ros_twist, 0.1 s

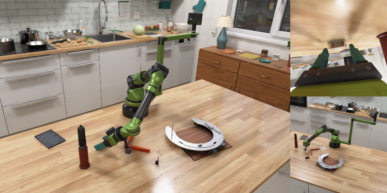R 207 -355 31, -69 -39 -61, 50 -86 -1, 67. Camera 1101 -796 747, -71 56 -42, 61 79 3

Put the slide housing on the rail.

twist: {linear: {x: -0.010, y: 0.000, z: -0.013}, angular: {x: 0.00, y: 0.00, z: 0.00}}
gripper: {position: 0.067}
